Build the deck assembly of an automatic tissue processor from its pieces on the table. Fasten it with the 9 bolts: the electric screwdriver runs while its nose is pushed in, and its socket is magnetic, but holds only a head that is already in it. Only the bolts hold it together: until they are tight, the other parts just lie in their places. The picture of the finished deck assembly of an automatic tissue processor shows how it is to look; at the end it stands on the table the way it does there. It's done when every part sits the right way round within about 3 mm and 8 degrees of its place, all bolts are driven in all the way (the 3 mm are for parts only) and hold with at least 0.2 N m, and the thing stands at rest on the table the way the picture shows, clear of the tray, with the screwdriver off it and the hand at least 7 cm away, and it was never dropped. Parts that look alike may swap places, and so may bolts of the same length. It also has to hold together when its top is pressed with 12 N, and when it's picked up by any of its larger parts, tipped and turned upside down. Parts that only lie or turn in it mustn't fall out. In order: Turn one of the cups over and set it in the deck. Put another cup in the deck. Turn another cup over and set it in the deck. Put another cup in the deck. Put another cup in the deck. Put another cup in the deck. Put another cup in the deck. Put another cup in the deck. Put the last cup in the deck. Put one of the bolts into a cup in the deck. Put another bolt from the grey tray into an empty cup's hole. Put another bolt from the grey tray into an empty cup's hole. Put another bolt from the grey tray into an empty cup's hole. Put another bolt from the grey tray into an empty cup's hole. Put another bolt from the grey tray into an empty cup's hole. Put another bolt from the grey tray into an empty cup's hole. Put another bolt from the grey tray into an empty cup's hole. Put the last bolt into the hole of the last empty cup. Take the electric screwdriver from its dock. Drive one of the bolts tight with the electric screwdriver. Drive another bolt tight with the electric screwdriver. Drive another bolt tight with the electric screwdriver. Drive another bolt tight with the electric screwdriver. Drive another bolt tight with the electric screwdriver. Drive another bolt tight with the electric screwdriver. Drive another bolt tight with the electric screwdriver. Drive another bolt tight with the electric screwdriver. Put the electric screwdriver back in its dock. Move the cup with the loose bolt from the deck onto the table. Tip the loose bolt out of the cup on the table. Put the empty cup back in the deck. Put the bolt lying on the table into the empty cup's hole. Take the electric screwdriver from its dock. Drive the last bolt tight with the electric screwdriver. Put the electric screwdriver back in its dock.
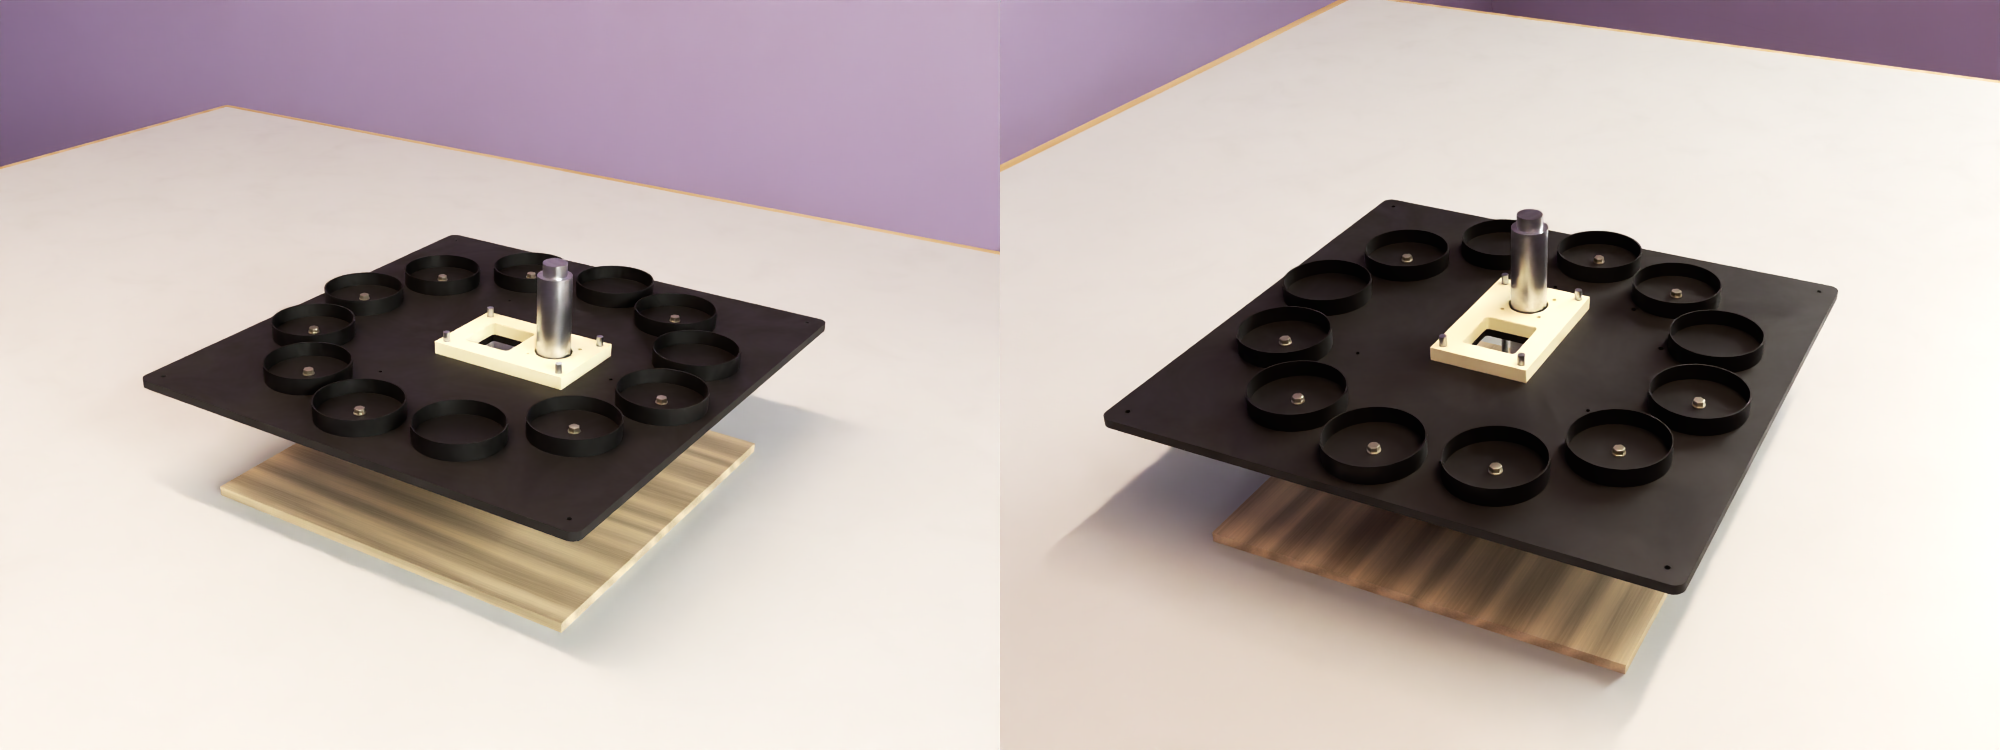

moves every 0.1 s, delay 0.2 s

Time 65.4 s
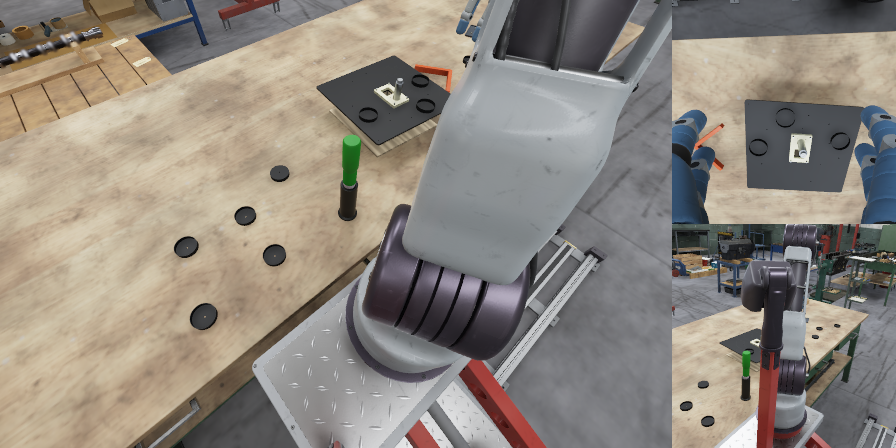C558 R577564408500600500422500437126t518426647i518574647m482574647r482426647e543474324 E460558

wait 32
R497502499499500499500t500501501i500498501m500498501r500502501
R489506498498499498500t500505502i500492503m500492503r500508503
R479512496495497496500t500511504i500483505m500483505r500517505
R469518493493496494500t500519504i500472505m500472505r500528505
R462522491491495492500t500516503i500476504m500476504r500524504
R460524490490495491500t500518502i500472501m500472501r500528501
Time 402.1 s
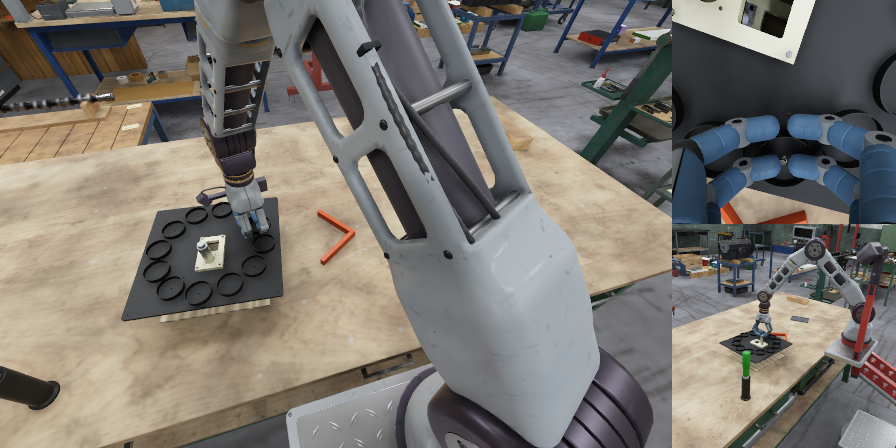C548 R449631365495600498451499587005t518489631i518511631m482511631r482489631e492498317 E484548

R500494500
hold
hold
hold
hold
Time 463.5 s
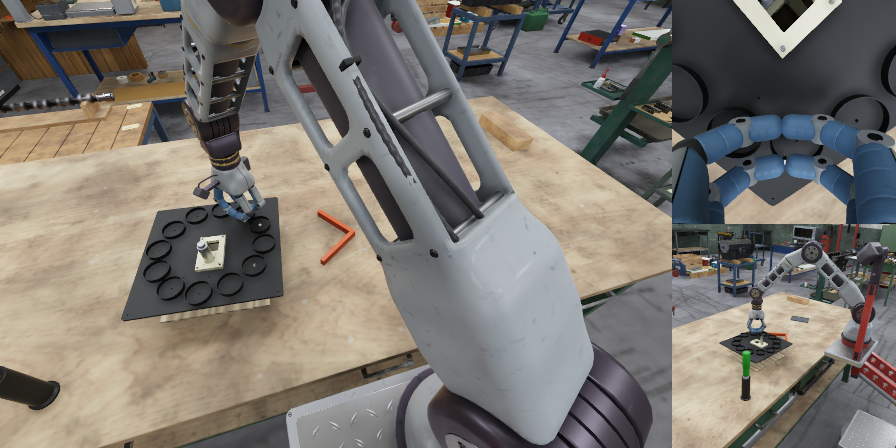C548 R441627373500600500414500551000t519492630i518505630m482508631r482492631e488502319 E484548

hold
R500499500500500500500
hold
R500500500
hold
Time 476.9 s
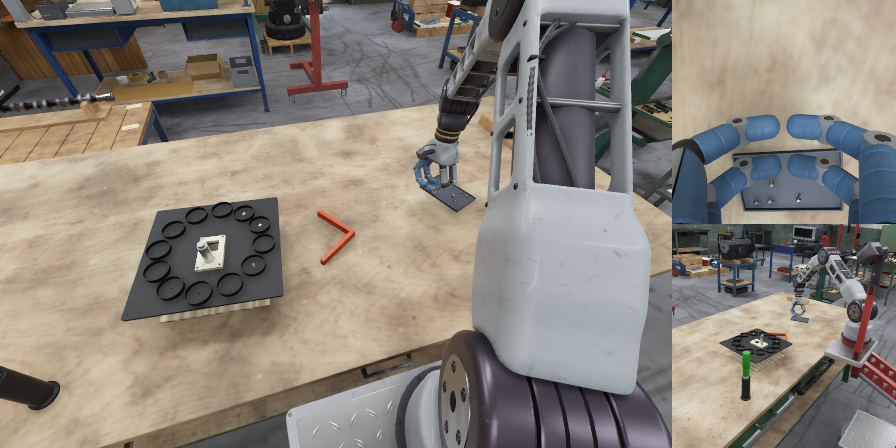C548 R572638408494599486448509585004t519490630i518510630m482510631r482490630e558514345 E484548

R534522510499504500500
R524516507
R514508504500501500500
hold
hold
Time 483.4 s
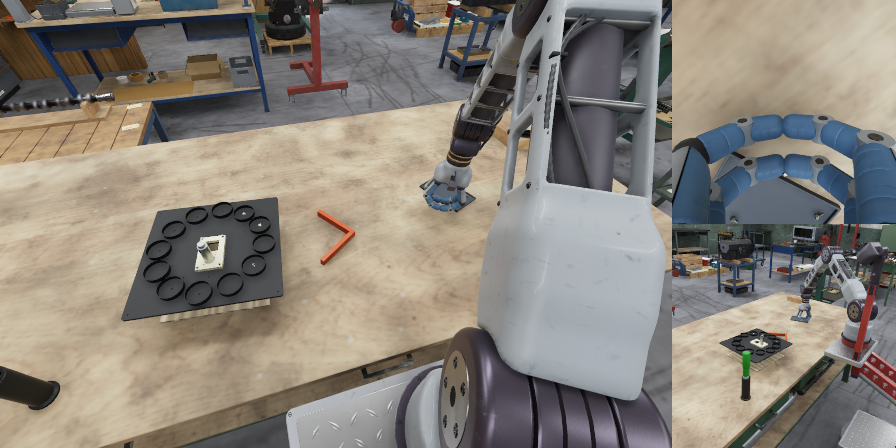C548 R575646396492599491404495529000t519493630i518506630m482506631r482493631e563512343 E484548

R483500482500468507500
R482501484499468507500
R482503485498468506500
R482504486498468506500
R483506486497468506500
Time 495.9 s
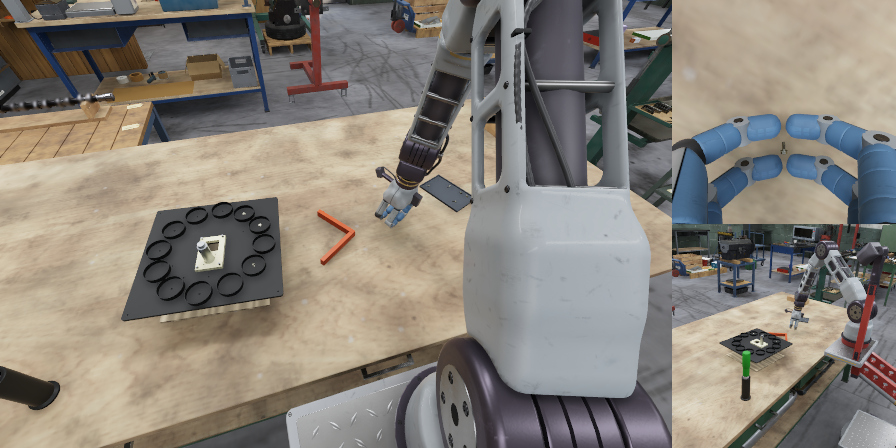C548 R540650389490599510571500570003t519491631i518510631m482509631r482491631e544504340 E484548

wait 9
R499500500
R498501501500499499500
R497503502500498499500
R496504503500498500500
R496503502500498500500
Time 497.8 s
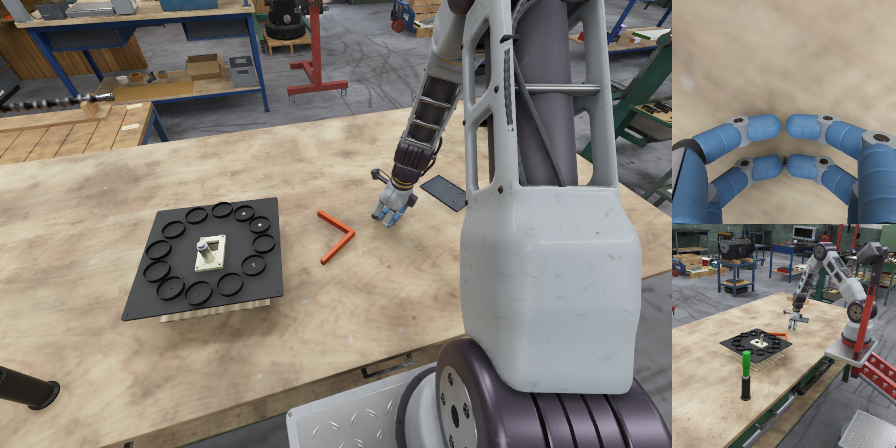C548 R538653390490599510569500573003t519491631i518510631m482509631r482491631e542506341 E484548

R500502500
hold
R500502500
hold
R500500500
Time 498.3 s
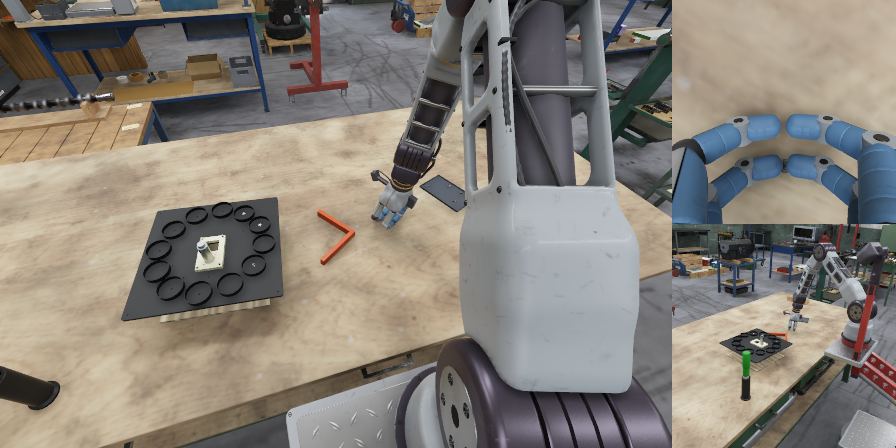C548 R538654390490599510569499573003t519491631i518510631m482509630r482491630e542507342 E484548

hold
Rm500501500
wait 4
R500499500501499501500
R500498500501497501500t500502500i500498500m500499500r500501500
Rt500505500i500495500m500495500r500505500
hold
Ri500496500m500495500
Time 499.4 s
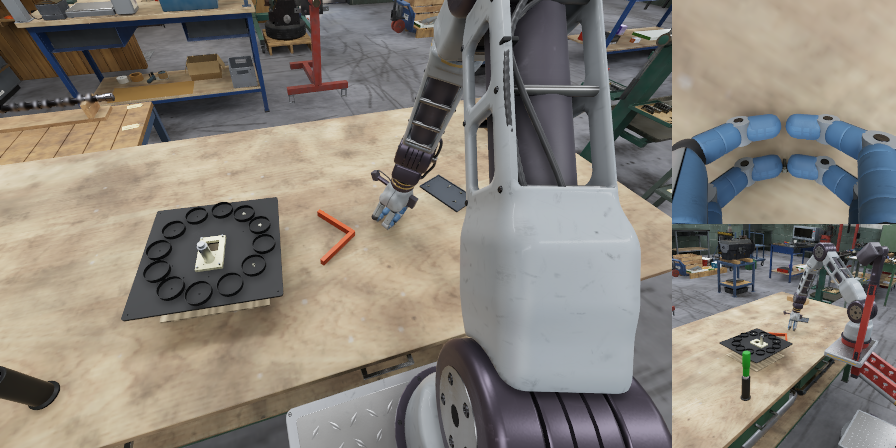C548 R538653390489599511567499574003t519491631i518509631m482510630r482490630e543506342 E484548

Rt500502499i500497498m500498499r500502499
Rt500502498i500496497m500497498r500503498
hold
Rr500503498
hold
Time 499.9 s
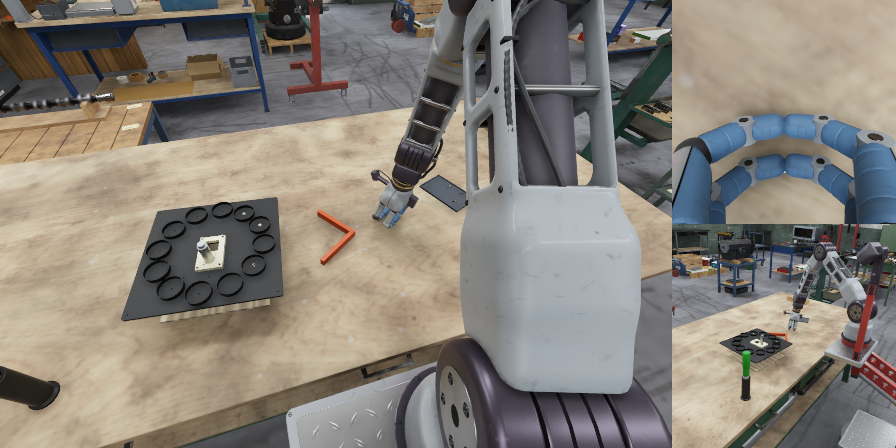C548 R538653390489599510567499575000t519494631i518507631m482507631r482493631e543506342 E484548

hold
hold
hold
hold
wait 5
R501496499500497501500
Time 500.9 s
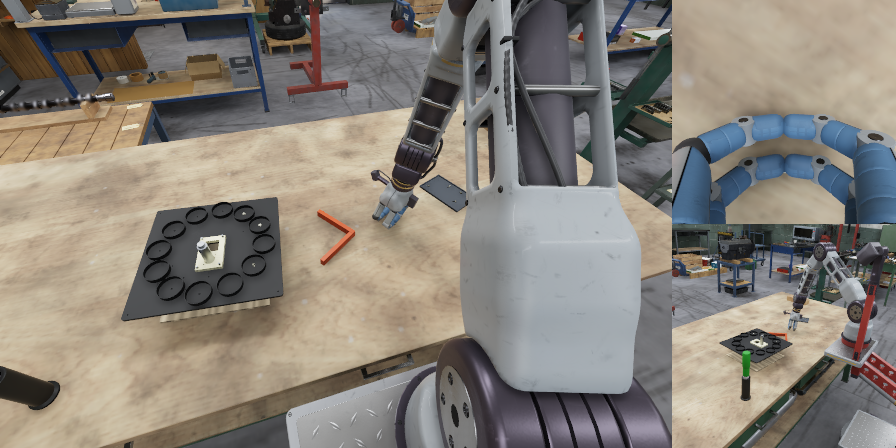C548 R538653390489599510567499575000t519494631i518506631m482507631r482493631e543506342 E484548

R501492498498493501500
R502493495495484501500
R502497493493476502500
R504499491492472503500
R504500490491470502500
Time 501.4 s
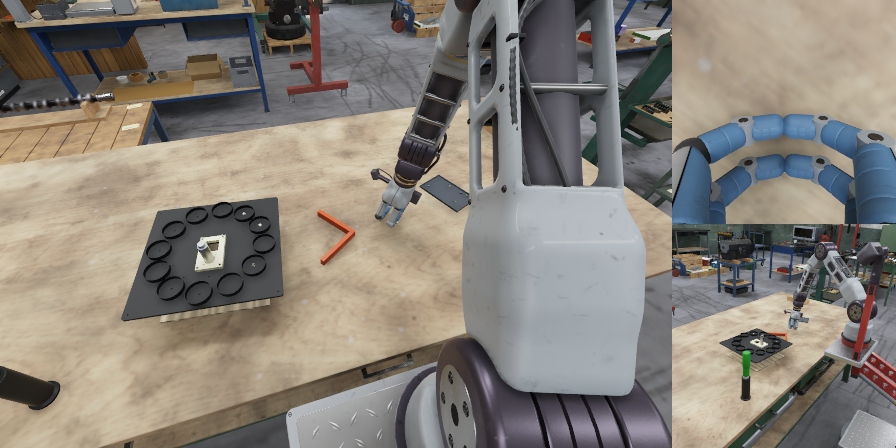C548 R538651389486599504553504585000t519494631i518506631m482507631r482493631e544505341 E484548

R504500490491470501500
R505500490491470499500
R505501489491471498500
R505502490491472498500r500503498
R505501492493478498500
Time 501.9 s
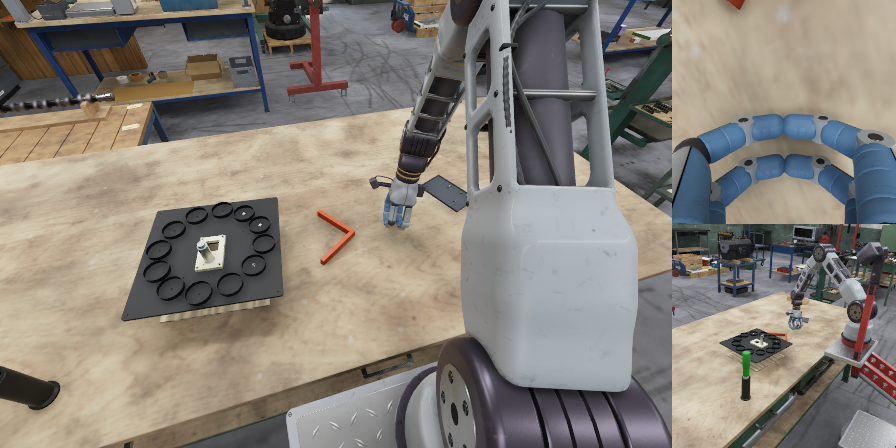C548 R541651383489597481501520598000t519494631i518506631m482507631r482493631e545509344 E484548

R504501495495485498500
R502500497
R500501499499498499500
hold
hold
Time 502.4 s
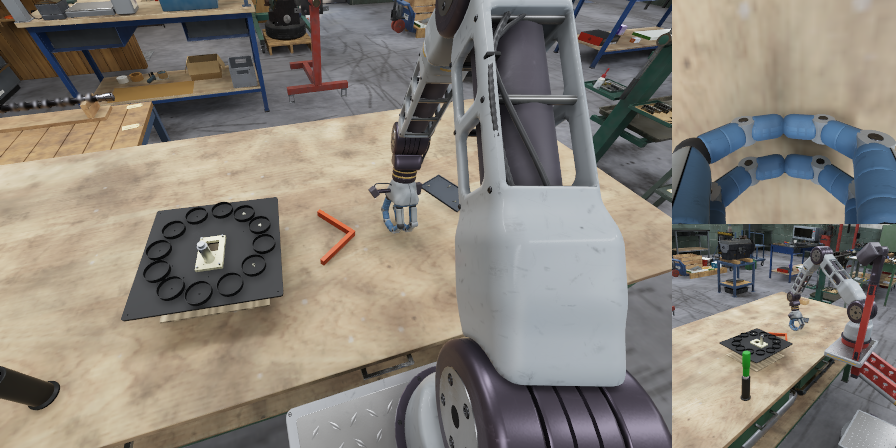C548 R543651379499595470474529592000t519494631i518506631m482507631r482493631e542512346 E484548

R500499500
R500500500m500498498
R500502499t500501499i500497499
R500504499m500498499r500502499
Ri500498499m500498499
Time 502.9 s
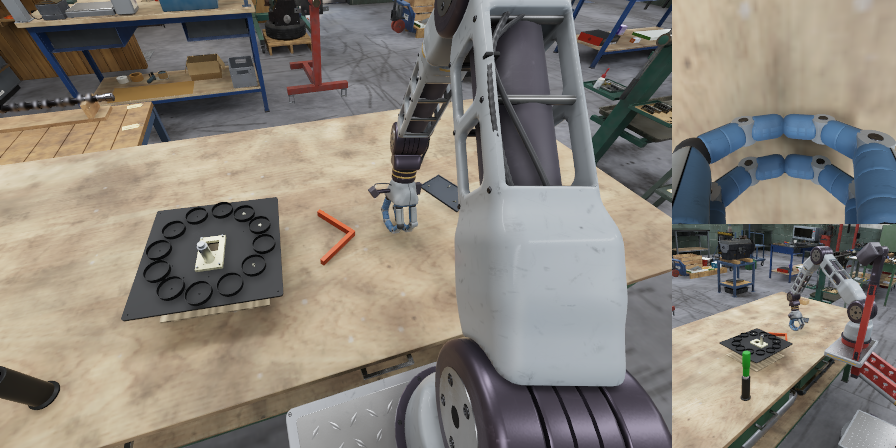C548 R543651379499595470474529592000t519494631i518506631m482507631r482493631e542512346 E484548

R500502500
hold
R500502500m500499499
hold
R500502500r500501499
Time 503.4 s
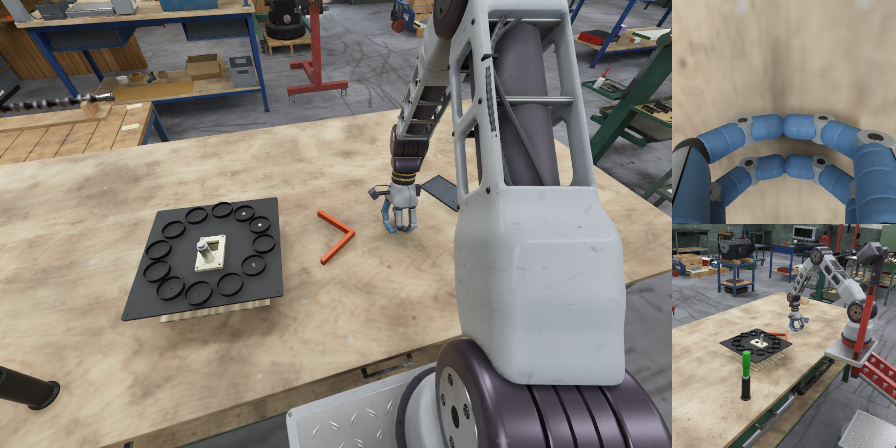C548 R543652379499595470474529592000t519493631i518506631m482507630r482493631e542513347 E484548

R500500500
hold
hold
hold
hold
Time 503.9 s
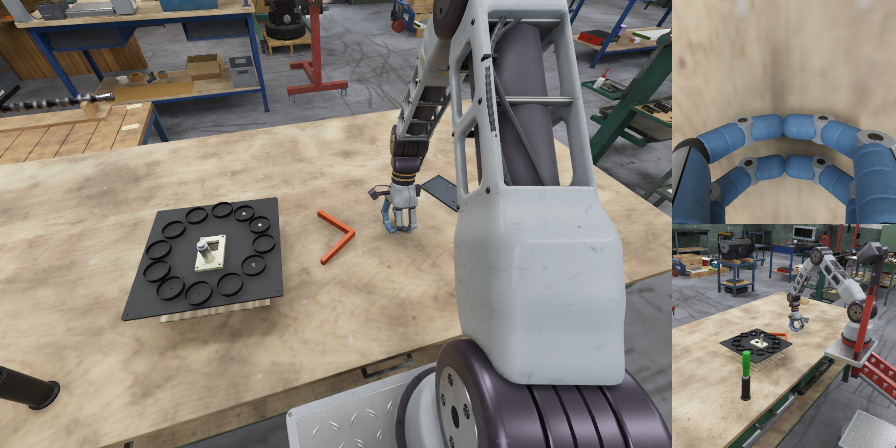C548 R543653379499595470474529592000t519493631i518506631m482507630r482493631e542513347 E484548

hold
Rt500499499i500500499m500501500r500500499
Rt500497500i500503500m500503501r500497500
Rt500496500i500504500m500504501r500496500
Ri500504500
Rm500504500
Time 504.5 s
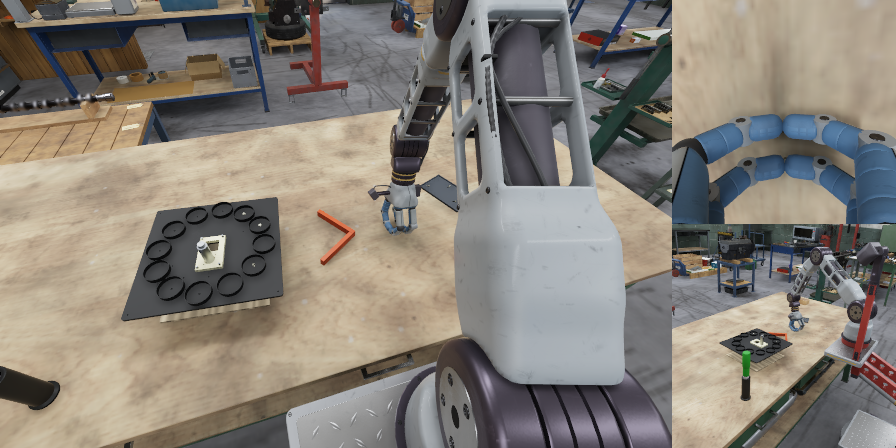C548 R543653379499595470474529592000t519491631i518508631m482508630r482492630e542513347 E484548

Rt500499500i500502500m500504500r500498500
R500500500t500497500i500504500m500507501r500496500
R500499500i500503500
Rm500506501
R500499500
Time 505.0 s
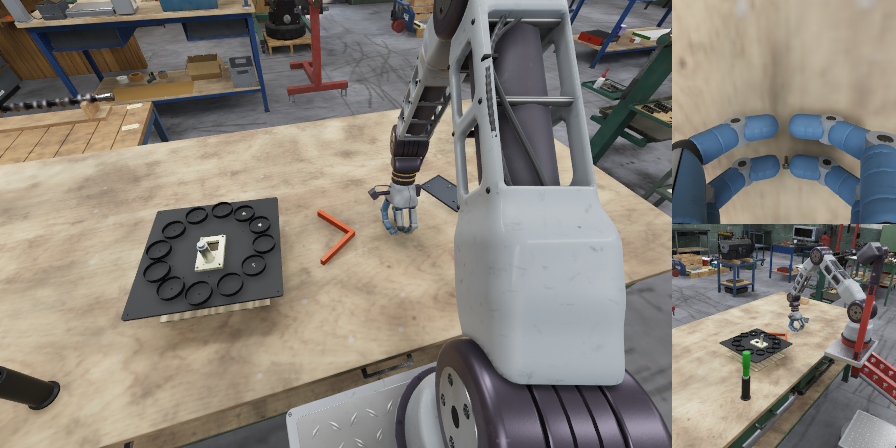C548 R543652379499595470474529592009t519488631i518512631m482513630r482488630e542513347 E484548

R500499500m500501500
Rm500498500
hold
hold
hold
R500499500500500502500m500499500
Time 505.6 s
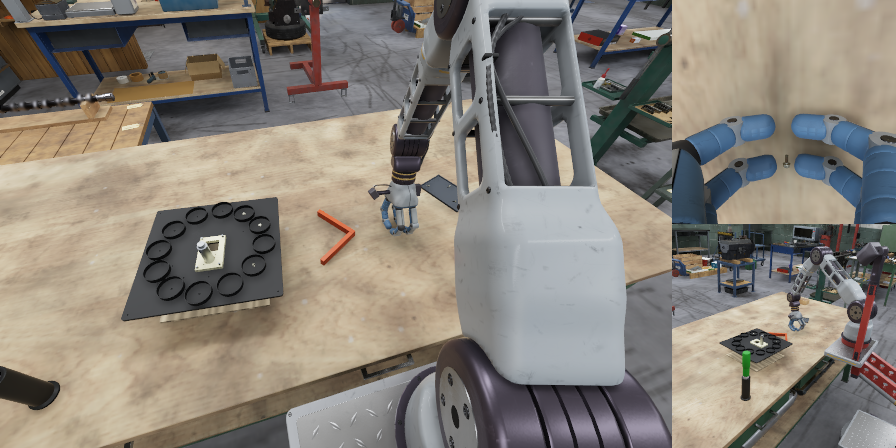C548 R543652379499595470474529592012t519486631i518514631m482515631r482486630e542513347 E484548

R501498500500500506500
R502497499499501512500
R503497500499502518500
R504497501499502523500
R504497501499502525500
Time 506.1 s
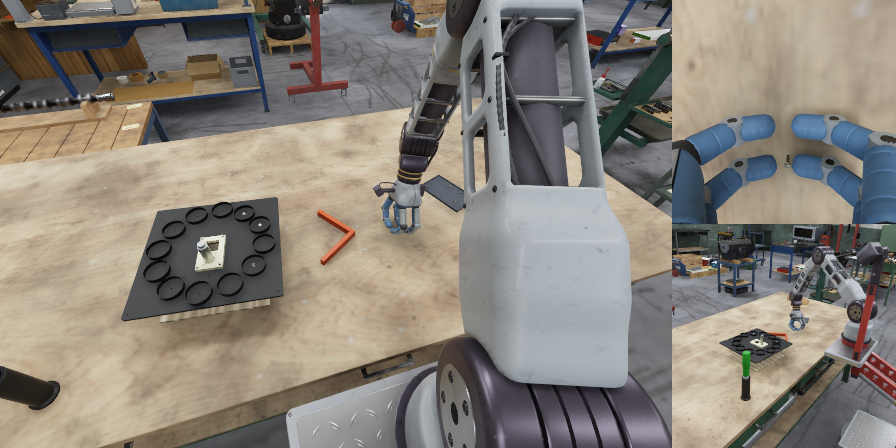C548 R543651379487594469472526592012t519486631i518514631m482514631r482486631e545513346 E484548

R504497501499502525500
R505497501499503525500
R506497501499504525500
R506498501498504525500
R505499500498504525500
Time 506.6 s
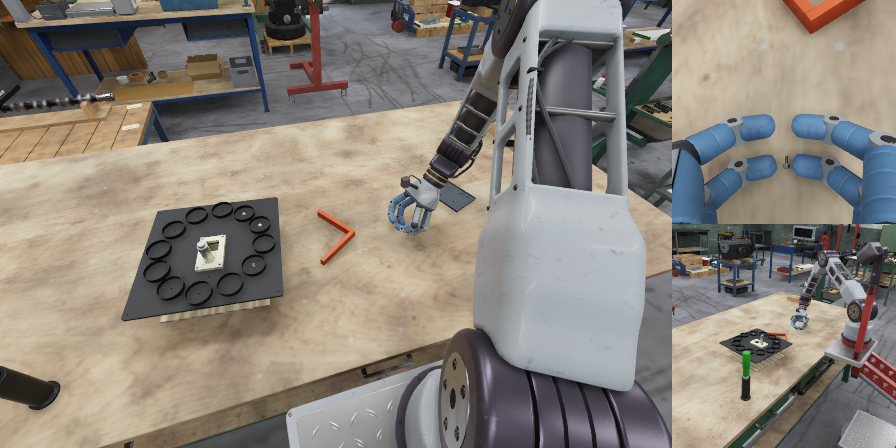C548 R544649379446579470467513593012t519486631i518514631m482514631r482486631e562519348 E484548

R506500500497505525500
R506500501497505524500
R505501501496505524500
R504501501496505522500
R504502501497504517500
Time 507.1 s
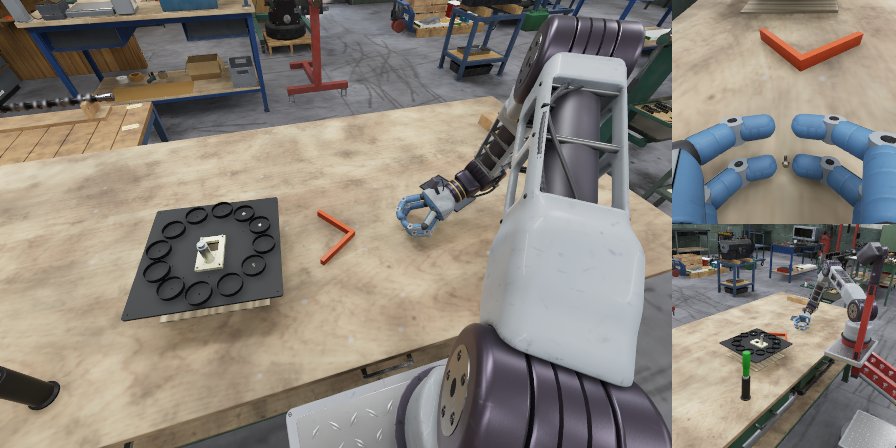C548 R546647380416547473471502596012t519486631i518514631m482514631r482486631e578536350 E484548

R503501500498503511500
hold
hold
hold
hold
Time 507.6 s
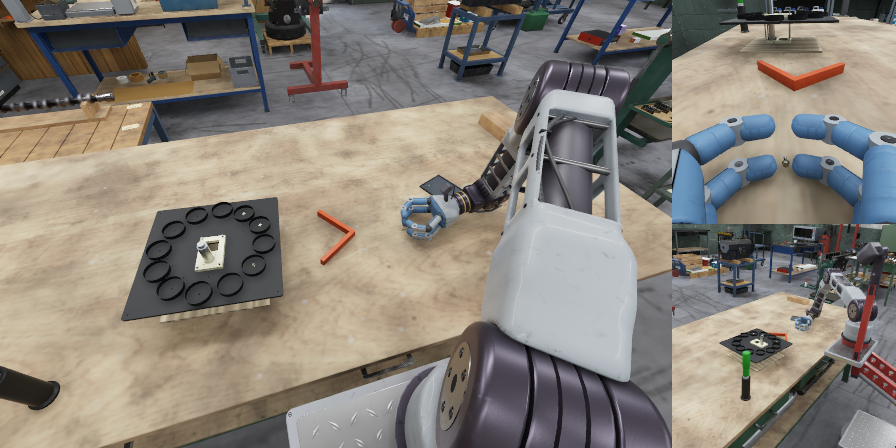C548 R547647380406526477476500597012t519486631i518514631m482514631r482486631e585549352 E484548

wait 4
R500500500500499500500
R499501501500496499500
R498501501500493498500
R499501500
R500502500
hold
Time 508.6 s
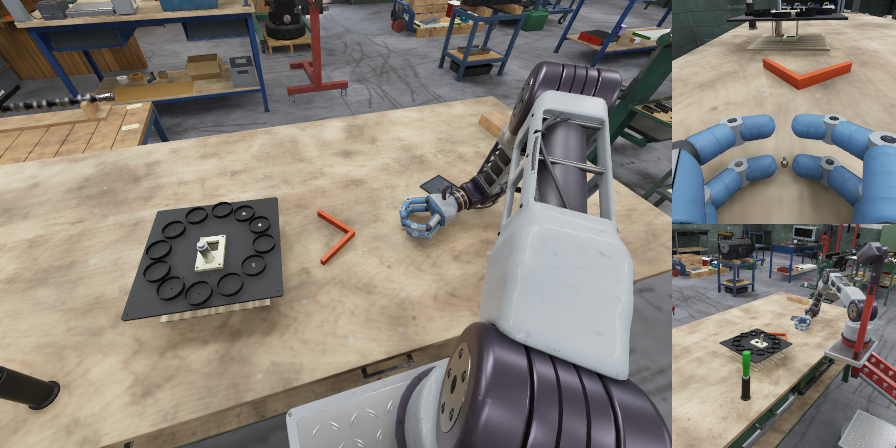C548 R547647380408528471470500595012t519486631i518514631m482514631r482486631e583550353 E484548

R499502500
R500502500
R500502500
R500500500
hold
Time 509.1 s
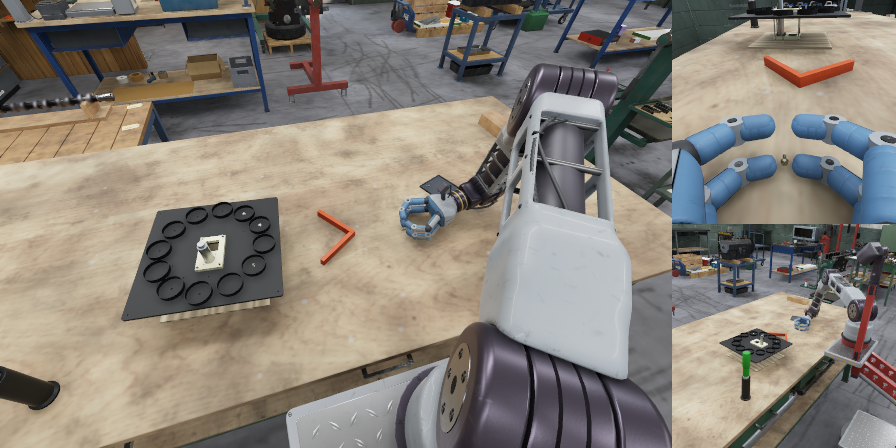C548 R547648380409528471470500595012t519486631i518514631m482514631r482486630e583551353 E484548

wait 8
R500500500500500501500
R501500500499500502500
hold
hold
hold
hold
hold
hold
hold
Rm500500499
Rt500501500i500498500m500498500r500501500
Rt500505500i500495500m500495500r500505500
Ri500495500
Rt500504500i500495500m500495500r500505500
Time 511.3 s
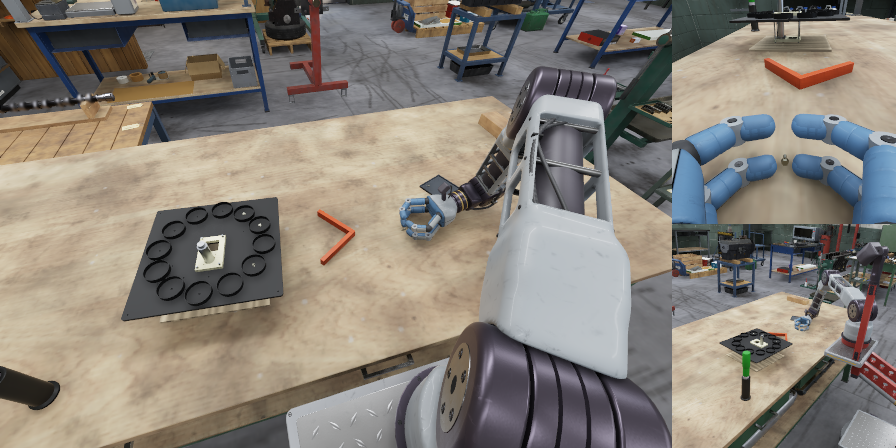C548 R547648380408526470470501595011t519486631i518514631m482514630r482486630e583552353 E484548

Rt500504500i500495500m500495500r500505500
Ri500495500m500494500r500505500
Rt500504500r500505500
Rt500500499i500497498m500496498r500503498
Rt500502497i500495496m500494495r500506496
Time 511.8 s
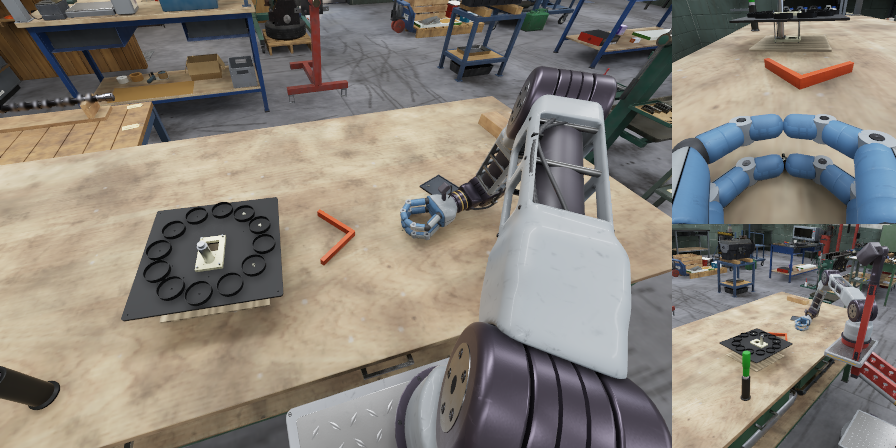C548 R547648380408526470470501595000t519493631i518507631m482509632r482492631e583552353 E484548

Rt500504496i500492494m500491493r500509494
hold
hold
Rt500503498r500508495
Rt500502498i500495497m500493495r500507495
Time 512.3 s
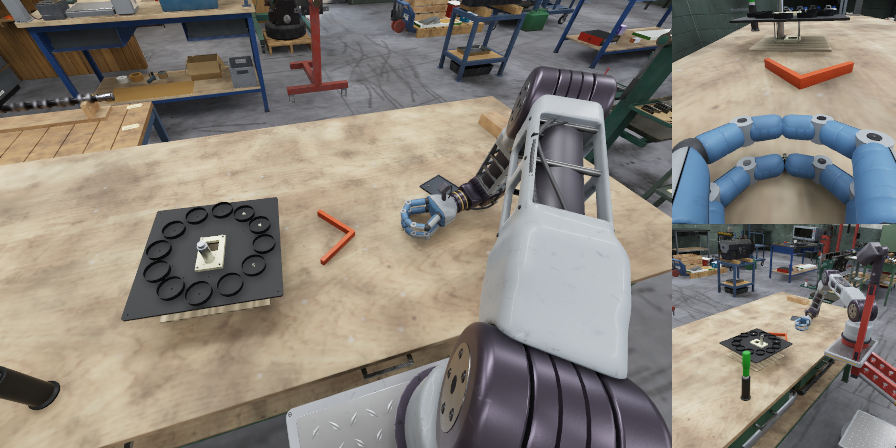C548 R547648380408526470470501595000t519493630i518505630m482508632r482492631e583552353 E484548

Rt500502499i500496498m500494496r500506496
Rt500502499i500497498r500505496
Rt500501499m500495496r500505497
Ri500498499m500495497r500504498
Rr500504498
Rt500501500m500496498
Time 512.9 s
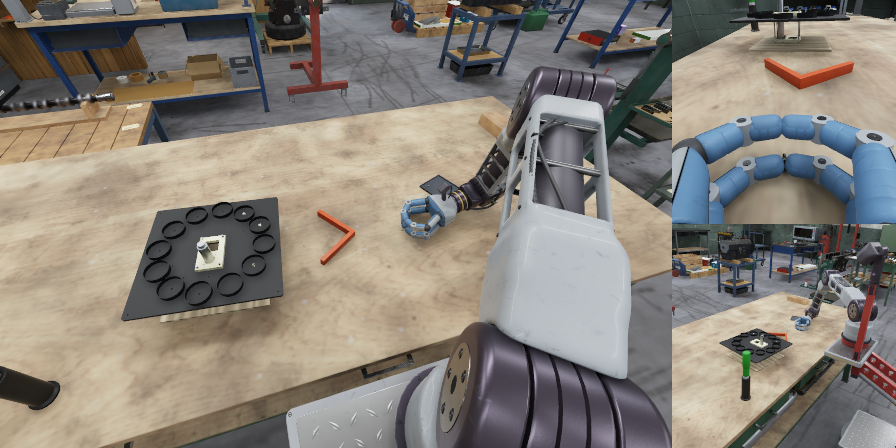C548 R547648380408526470470501595000t519493630i518505630m482508631r482492631e583552353 E484548

hold
hold
hold
R499498500
R496492500500499499500i500498499
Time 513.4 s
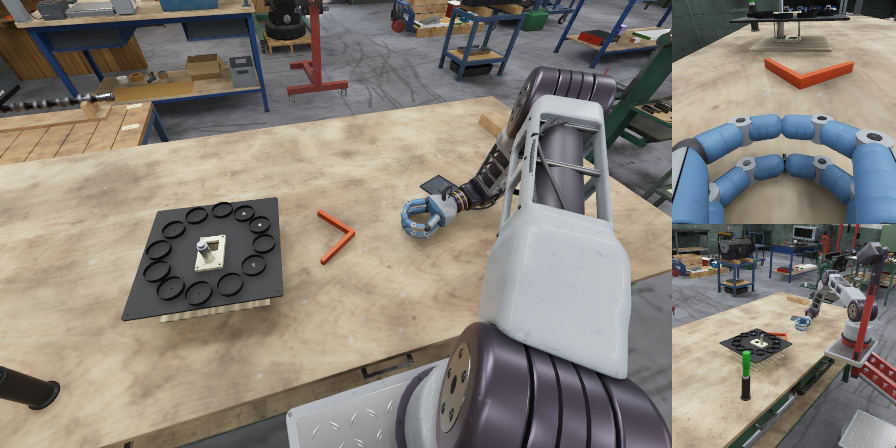C548 R547648380408526470470501595000t519492630i518505630m482508631r482492631e583552353 E484548

R490486500501497497500
R481482500502495495500
R473479500503493493500
R467476499504490491500
R464475499505489490500
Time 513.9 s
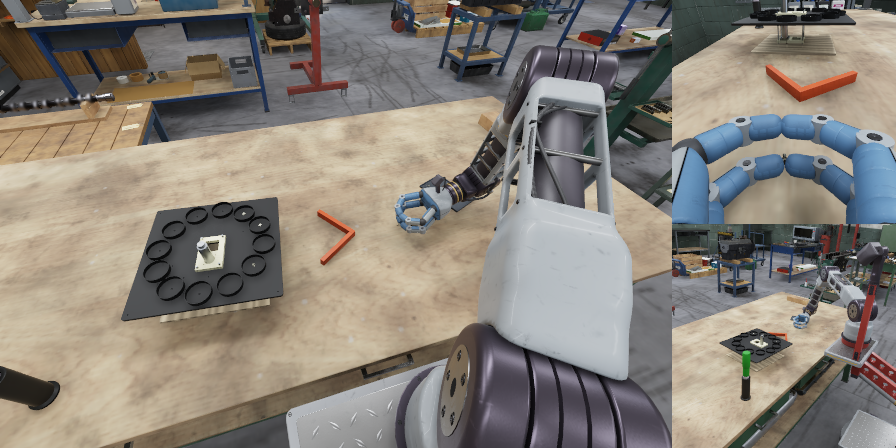C548 R541642380411531466465501594000t519492630i518505630m482508631r482492631e579545353 E484548

R461474499505489489500
R459474499506488489500r500503498
R456475499507487489500
R454479499508487489500
R454483498509487489500
